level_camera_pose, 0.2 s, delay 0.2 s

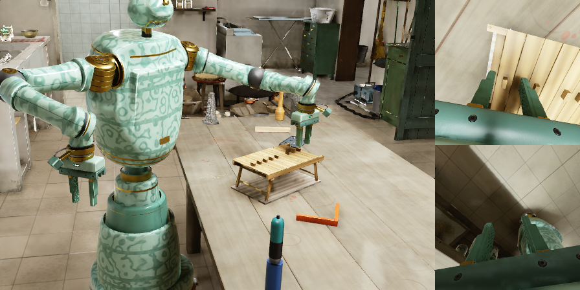R -339 569 1136, 0 100 0, -95 0 31, 44. L 340 590 1701, 0 100 0, -75 0 -66, 38. Base. Camera 1507, 1 34 94, 100 -2 0
R415642534500600500405500531044 L585647675500600500425500434038 B500500500

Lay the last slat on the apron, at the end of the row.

L589643671500600500425500434044
